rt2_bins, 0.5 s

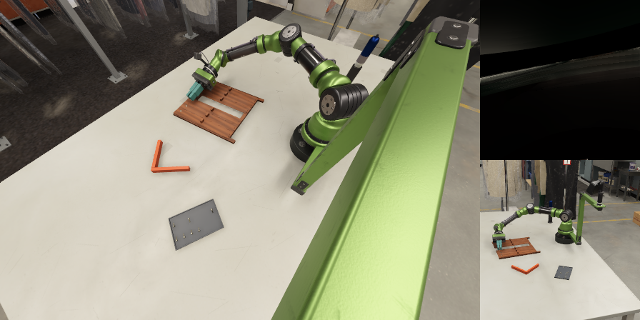R 544 102 37, 5 94 -34, -100 6 1, 6. Camera 19 448 528, 28 -38 -88, -80 -59 0

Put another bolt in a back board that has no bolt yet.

0 128 128 125 128 128 128 255
